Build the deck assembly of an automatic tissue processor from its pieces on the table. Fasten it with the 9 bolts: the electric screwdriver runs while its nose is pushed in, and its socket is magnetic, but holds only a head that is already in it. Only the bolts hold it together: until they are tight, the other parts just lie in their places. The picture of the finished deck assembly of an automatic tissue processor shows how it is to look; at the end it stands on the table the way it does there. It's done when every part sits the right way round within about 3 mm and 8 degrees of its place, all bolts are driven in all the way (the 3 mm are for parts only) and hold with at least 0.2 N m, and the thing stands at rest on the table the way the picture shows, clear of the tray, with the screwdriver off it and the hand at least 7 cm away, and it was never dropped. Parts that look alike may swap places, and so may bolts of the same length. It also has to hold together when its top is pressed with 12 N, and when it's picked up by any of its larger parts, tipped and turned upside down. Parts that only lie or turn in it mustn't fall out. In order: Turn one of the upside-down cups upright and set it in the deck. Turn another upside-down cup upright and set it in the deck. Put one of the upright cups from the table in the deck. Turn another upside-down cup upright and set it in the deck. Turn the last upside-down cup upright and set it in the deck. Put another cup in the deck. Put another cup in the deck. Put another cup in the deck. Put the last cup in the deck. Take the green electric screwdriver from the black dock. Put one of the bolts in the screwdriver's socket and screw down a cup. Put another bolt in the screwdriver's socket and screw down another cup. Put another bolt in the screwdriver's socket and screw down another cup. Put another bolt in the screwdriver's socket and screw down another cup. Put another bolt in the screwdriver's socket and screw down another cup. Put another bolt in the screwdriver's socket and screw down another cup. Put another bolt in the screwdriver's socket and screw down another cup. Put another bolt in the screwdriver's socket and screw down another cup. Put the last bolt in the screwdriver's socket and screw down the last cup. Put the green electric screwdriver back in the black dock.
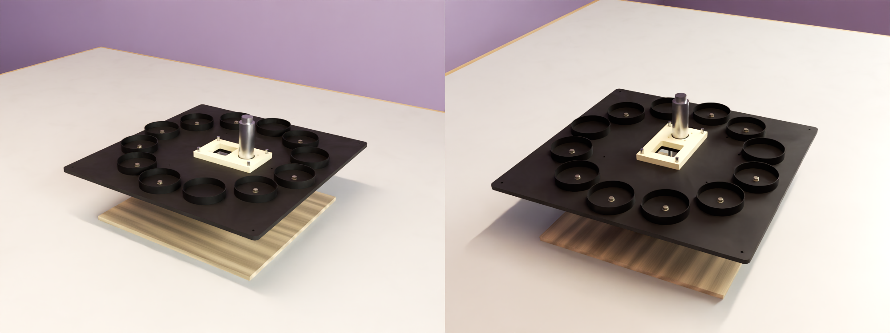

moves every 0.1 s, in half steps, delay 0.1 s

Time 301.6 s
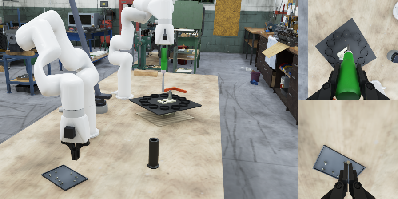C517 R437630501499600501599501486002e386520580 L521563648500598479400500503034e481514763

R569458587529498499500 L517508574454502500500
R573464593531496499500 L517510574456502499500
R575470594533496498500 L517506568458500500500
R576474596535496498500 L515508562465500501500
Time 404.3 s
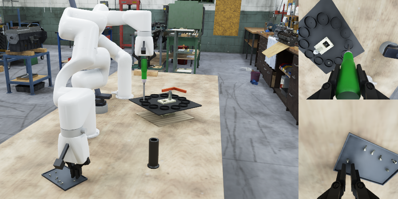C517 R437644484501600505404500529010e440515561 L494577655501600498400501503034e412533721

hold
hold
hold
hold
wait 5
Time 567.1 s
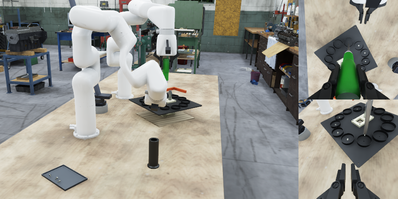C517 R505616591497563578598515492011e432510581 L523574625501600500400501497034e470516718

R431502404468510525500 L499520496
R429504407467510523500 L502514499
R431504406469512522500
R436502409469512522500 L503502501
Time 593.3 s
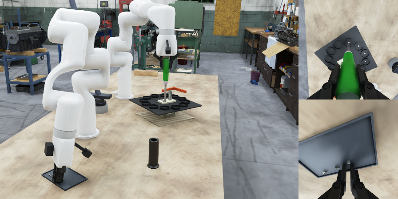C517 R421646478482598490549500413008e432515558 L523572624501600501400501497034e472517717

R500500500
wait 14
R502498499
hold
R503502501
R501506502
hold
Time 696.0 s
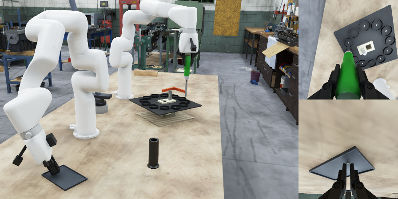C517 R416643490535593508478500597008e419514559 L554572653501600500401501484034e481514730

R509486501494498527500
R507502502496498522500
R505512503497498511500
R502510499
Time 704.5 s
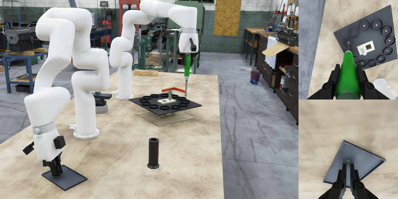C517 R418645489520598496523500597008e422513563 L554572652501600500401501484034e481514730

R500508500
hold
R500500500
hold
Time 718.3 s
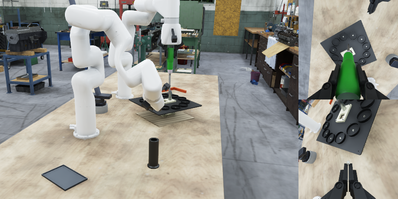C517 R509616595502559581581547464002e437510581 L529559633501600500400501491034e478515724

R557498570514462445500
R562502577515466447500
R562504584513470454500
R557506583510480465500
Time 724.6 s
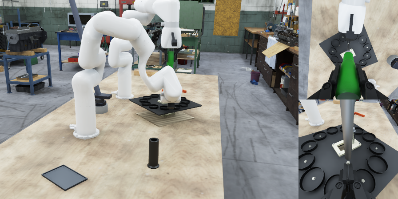C517 R529620629500546589600500500002e454515581 L529565633501600500400501491034e477515725

hold
hold
hold
hold
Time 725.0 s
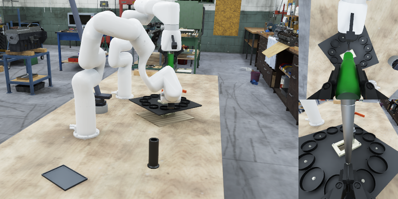C517 R529620629500546589600500500002e454515581 L529567633501600500400501491034e477515725

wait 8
L500502500
hold
L501504502
hold
L501502502
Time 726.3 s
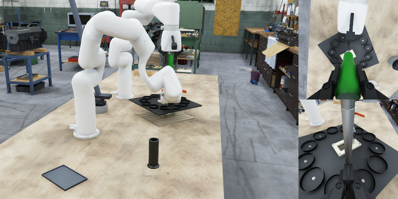C517 R529620629500546589600500500002e454515581 L529568633501600500400501491034e477514726

L500500500
hold
L500502500
hold
L500502500
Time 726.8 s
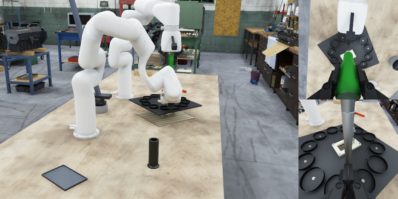C517 R529620629500547589600500500002e454515581 L529568633501600500400501491034e477514726

L500500500
L500502500
hold
R500498500
L500502500
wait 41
R500498500502500499514
R500498500502500499505
hold
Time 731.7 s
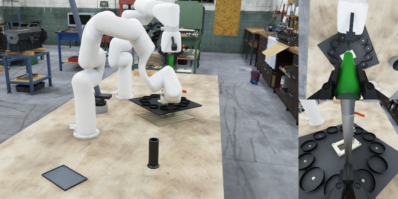C517 R529620629501546589600500500002e454515581 L529569633501600500400501491034e477514726

hold
hold
hold
hold
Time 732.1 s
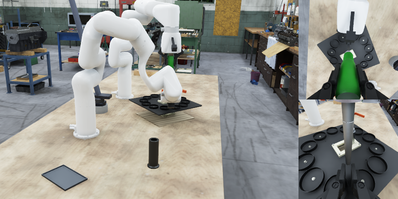C517 R529620629501546589600499500011e454515581 L529570633501600501400501491034e477514726

R500498492 L500488500
R500492479 L501482502
R496476459500504506500 L505480511
R489460445503510518507 L516484524
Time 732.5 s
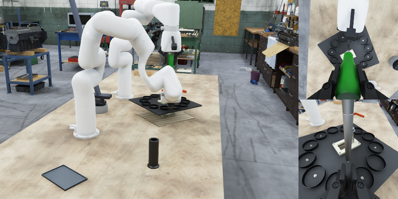C517 R529617625501546589600501499011e453515580 L529567634501600500400501491034e477514726

R487456437506516534500 L527490540
R488460441509524550511 L533496553
R490464453510528560500 L535502560
R491468459511528563507 L542506567
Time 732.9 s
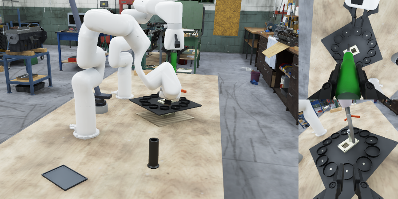C517 R526609613502542591593532484022e448513579 L535567644501600500400501491034e474512731

R493472463512528565500 L544508568
R493472464512526565504 L547510569
R491470463512526565500 L542512567
R491468465514524567503 L537514560
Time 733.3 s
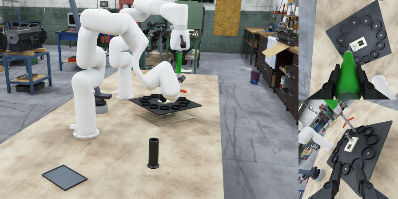C517 R525603606502535594565571472031e447513577 L544569658501600500400501491034e472511736

R491470463514522567500 L527514548
R491470463513520567504 L523520541
R491472463512520565500 L517522528
R493470463513520567503 L512524517
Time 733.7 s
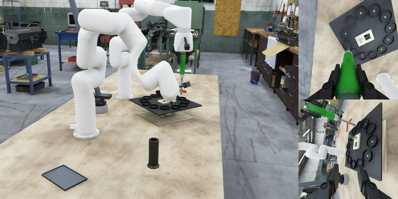C517 R523597599502527596521594473039e447513575 L550573666501600500400501490034e470510738

R492472461513518569500 L504522507
R491470463513516569504 L501516504
R491472463513514567500 L501510502
R491468465513514567500 L500504500
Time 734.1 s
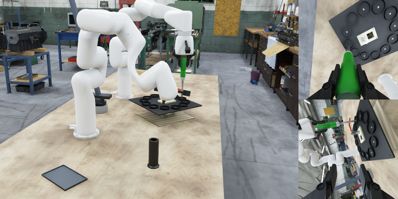C517 R521591591503520598471594481047e448514572 L550577667501600500400501490034e470510738

R491470465513512569503
R491470465513512569505
R489470466515510569500
R490468461514508567500
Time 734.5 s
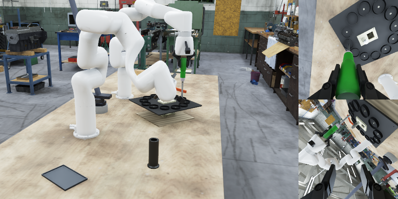C517 R519584584504513599428570494052e448515570 L550578667501600500400501491034e470510738

R490470461515506569500
R493470463513504569500
R490470461512504565500
R489466459512502559500
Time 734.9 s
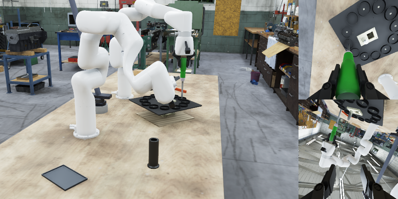C517 R517579577503506600406534501052e450516567 L550578667501600500400501491034e470510738

R491466457510502547500
R491468459509500537500
R491472465505500522500
R492482475
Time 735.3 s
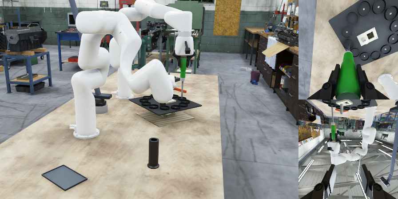C517 R515572568504501600400503504052e450517564 L550578667501600500400501491034e470510738

R496488487501500504500
hold
hold
hold
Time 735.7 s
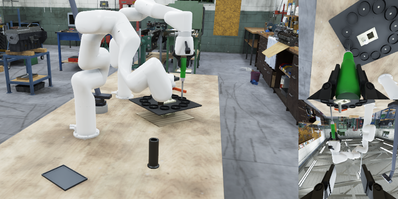C517 R514570566504500600400500504052e450517563 L550578667501600500400501491034e470510738

hold
hold
hold
hold
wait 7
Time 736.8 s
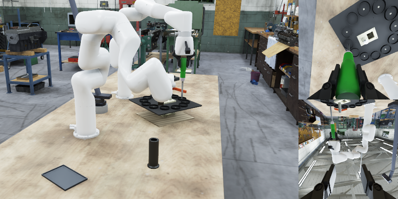C517 R514570566504500600400500504052e451517563 L550578667501600500400501491034e470510738

hold
hold
hold
hold
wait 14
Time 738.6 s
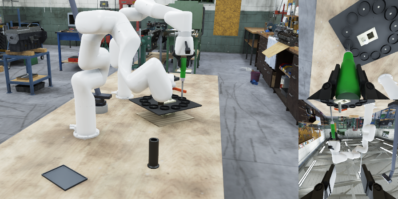C517 R514570566504500600400500504052e451517563 L550578667501600500400501491034e470510738

hold
L501500502
L501502502
L501504502
L501504502
hold
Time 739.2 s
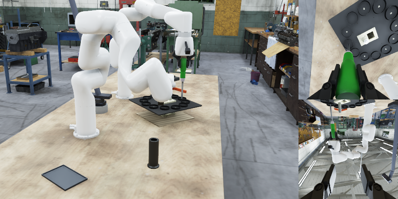C517 R514570566504500600400500504052e451517563 L550578667501600500400501491034e470510738

L500502500
hold
hold
L500500500
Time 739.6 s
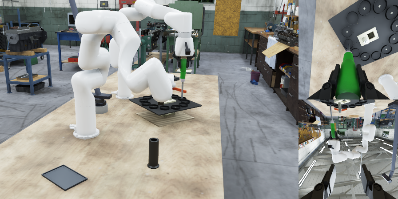C517 R514570566504500600400500504052e451517563 L550579668501600500400501490034e470510738

L500502500
hold
L500502500
hold
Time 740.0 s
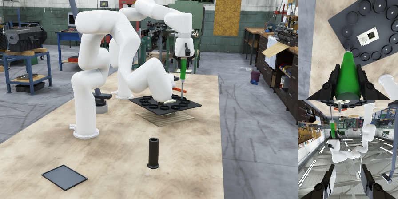C517 R514570566504500600400500504052e451517563 L550580668501600500400501491034e470510738

L500500500
L500500500
hold
L500500500
L500502500
hold
hold
hold
L500500500
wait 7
L500502500
L500504500
L500506500
L498508501
hold
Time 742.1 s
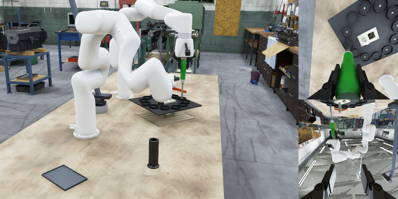C517 R514570566504500600400500504052e451517563 L550580667501600500400501491034e470510738

L497508503
hold
L499510503
hold
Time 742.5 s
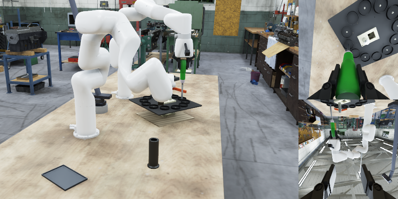C517 R514570566504500600400500504052e451517563 L550580668502600500400502491034e470510739

hold
hold
hold
hold
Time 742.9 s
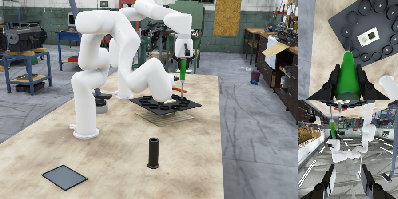C517 R514570566504500600400500504052e451517563 L550581668502600500400502491034e470510739

hold
hold
L498510501
hold
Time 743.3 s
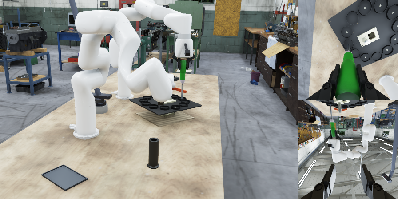C517 R514570566504500600400500504052e450517563 L550581668502600500400502491034e470510739

L498510501
L499510503
L499512503
hold
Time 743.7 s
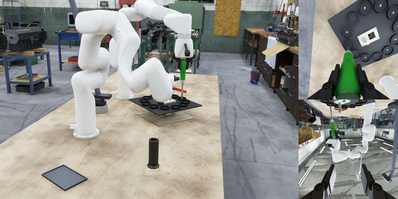C517 R514570566504500600400500504052e451517563 L550581668502600500400502491034e470510739

hold
hold
L498512501
hold
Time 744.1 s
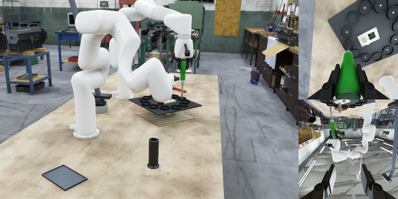C517 R514570566504500600400500504052e451517563 L550581668502600500400502491034e470510739

hold
hold
L499512503
hold
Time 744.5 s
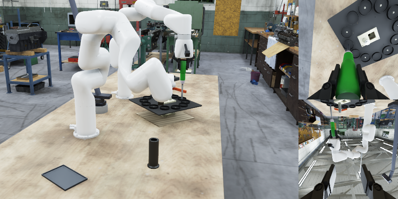C517 R514570566504500600400500504052e451517563 L550581668502600500400502490034e470510739

hold
hold
L498512501
hold
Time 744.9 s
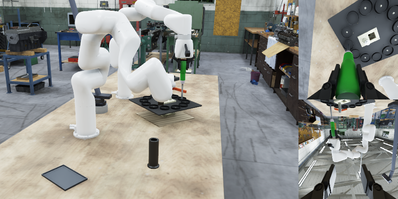C517 R514570566504500600400500504052e451517563 L550582668502600500401501490034e470510739

hold
hold
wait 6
L500504500
L502494499
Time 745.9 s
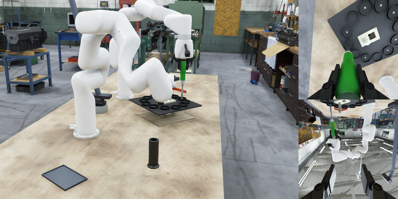C517 R514570566504500600400500504052e451517563 L550581668501600500400501490034e470510738

L502482499
L500470500
L502454499
L504452499
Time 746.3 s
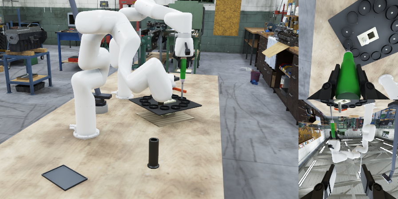C517 R514570566504500600400500504052e451517563 L550576667502600500400502491034e470510738

L500470500
L500482500
hold
L500494500
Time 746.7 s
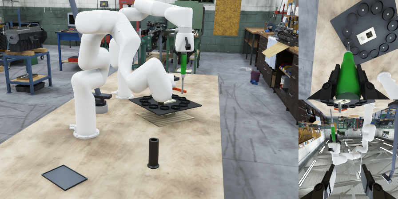C517 R514570566504500600400500504052e451517563 L550572667501600500400501491034e470510738

hold
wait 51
R499500503 L499496498
R500500513 L496490493
R499502525 L488480487
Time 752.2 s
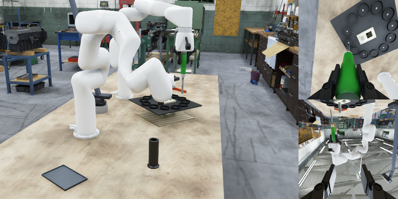C517 R514570566504500600400500504052e450517563 L550572667501600500400501490034e470510738

R502502547 L475462474500502500500
R503502564 L468446464500504500500
R506502580 L456430453500506500500
R504502589 L449424449500508500500
